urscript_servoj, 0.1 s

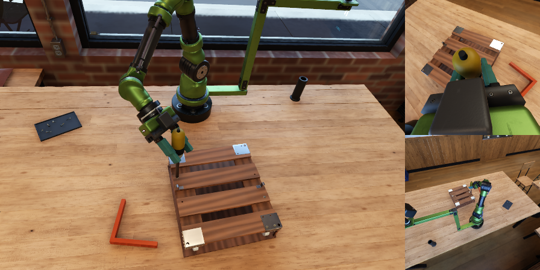R joints 55 11 20 120 44 69 -139, 398 -75 211, 58 58 -58, 71 -71 0, 40. Camera 837 -120 778, -66 14 -74, 12 99 8
servoj([0.9544, 0.1906, 0.3464, 2.0950, 0.7689, 1.2062, -2.4269])
rq_move(146)

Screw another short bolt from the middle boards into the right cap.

servoj([0.9548, 0.1950, 0.3457, 2.1027, 0.7749, 1.1991, -2.4369])
rq_move(190)
